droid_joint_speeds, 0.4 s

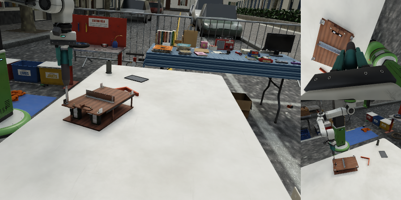R joints 105 82 -99 96 -99 82 60, 596 -382 1018, 1 -1 -100, -93 -38 0, 32. Torso joints 548. Base. Camera 1051 -1332 1266, -9 93 -36, 99 13 7

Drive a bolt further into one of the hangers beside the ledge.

[0.00, -0.01, -0.01, 0.00, -0.01, -0.01, 0.00, 1.00, 0.000, 0.000, 0.000, 0.000]
